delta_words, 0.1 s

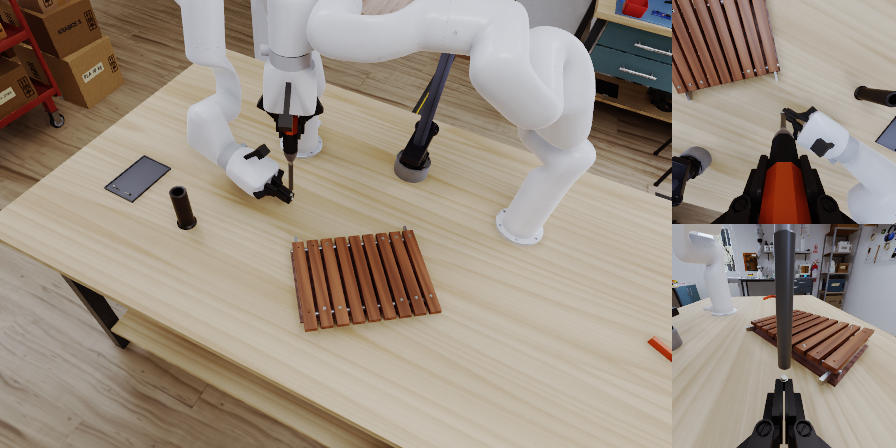R -69 808 736, 83 22 -50, -52 1 -86, 2. L -50 584 724, -1 100 2, -100 -1 3, 30. Camera 887, 6 78 62, 100 -8 0

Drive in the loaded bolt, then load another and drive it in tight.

R right 0 close 2 L right 1 down 4 close 30
